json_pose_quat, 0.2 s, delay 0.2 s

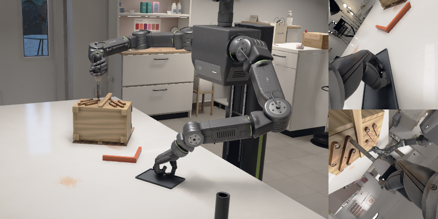R 559 -230 292, 78 59 -22, -62 76 -18, 0, tips 13 39 102, 17 47 104, 5 28 97, -11 39 103, -24 40 91. L 465 265 0, 0 0 -100, -73 69 0, 3, tips 15 -28 90, 15 -50 91, 5 -36 62, -8 -34 55, -18 -32 50. Base. Camera 1152 1484 622, -47 -84 -26, -88 48 4
{"right": {"position": [0.559, -0.230, 0.292], "rotation": [0.608, -0.314, 0.715, 0.143], "gripper": 0.000, "thumb": [0.013, 0.039, 0.102], "index": [0.017, 0.047, 0.104], "middle": [0.005, 0.028, 0.097], "ring": [-0.011, 0.039, 0.103], "little": [-0.024, 0.040, 0.091]}, "left": {"position": [0.465, 0.265, 0.000], "rotation": [0.001, -0.397, 0.918, 0.000], "gripper": 0.003, "thumb": [0.015, -0.028, 0.090], "index": [0.015, -0.050, 0.091], "middle": [0.005, -0.036, 0.062], "ring": [-0.008, -0.034, 0.055], "little": [-0.018, -0.032, 0.050]}, "base": [0.000, 0.000, 0.000]}

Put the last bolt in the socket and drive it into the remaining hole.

{"right": {"rotation": [0.606, -0.315, 0.716, 0.143], "thumb": [0.011, 0.051, 0.097], "index": [0.017, 0.038, 0.101], "middle": [0.005, 0.027, 0.097], "little": [-0.024, 0.038, 0.091]}, "left": {"position": [0.465, 0.265, -0.002], "gripper": 0.000, "thumb": [0.016, -0.034, 0.088], "index": [0.016, -0.045, 0.089], "middle": [0.005, -0.036, 0.059], "ring": [-0.008, -0.034, 0.052], "little": [-0.017, -0.033, 0.048]}}
